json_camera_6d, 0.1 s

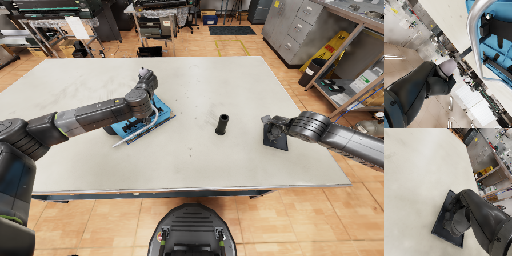R 347 29 578, 1 59 81, 32 -77 56, 0, tips 18 37 106, 19 57 107, 7 43 72, -10 41 64, -21 39 59. L -231 -217 570, -70 -52 49, -71 48 -51, 0, tips 35 -62 104, 20 -35 72, 5 -34 71, -9 -29 67, -21 -28 66. Base. Camera 1253, 0 -59 -81
{"right": {"position": [0.347, 0.029, 0.578], "rotation": [-0.947, -0.254, 0.195, 0.320, -0.766, 0.558], "gripper": 0.000, "thumb": [0.018, 0.037, 0.106], "index": [0.019, 0.057, 0.107], "middle": [0.007, 0.043, 0.072], "ring": [-0.010, 0.041, 0.064], "little": [-0.021, 0.039, 0.059]}, "left": {"position": [-0.231, -0.217, 0.570], "rotation": [-0.032, 0.709, 0.705, -0.714, 0.477, -0.512], "gripper": 0.000, "thumb": [0.035, -0.062, 0.104], "index": [0.020, -0.035, 0.072], "middle": [0.005, -0.034, 0.071], "ring": [-0.009, -0.029, 0.067], "little": [-0.021, -0.028, 0.066]}, "base": [0.000, 0.000, 0.000]}

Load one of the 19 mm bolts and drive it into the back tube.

{"right": {"position": [0.347, 0.028, 0.578], "rotation": [-0.947, -0.254, 0.194, 0.320, -0.766, 0.558], "gripper": 0.000, "thumb": [0.018, 0.036, 0.106], "index": [0.018, 0.058, 0.107], "middle": [0.007, 0.044, 0.074], "ring": [-0.010, 0.041, 0.066], "little": [-0.021, 0.039, 0.059]}, "left": {"position": [-0.230, -0.217, 0.571], "rotation": [-0.031, 0.708, 0.706, -0.715, 0.478, -0.511], "gripper": 0.000, "thumb": [0.034, -0.065, 0.102], "index": [0.022, -0.045, 0.055], "middle": [0.006, -0.044, 0.055], "ring": [-0.011, -0.043, 0.054], "little": [-0.023, -0.040, 0.047]}, "base": [0.000, 0.000, 0.000]}
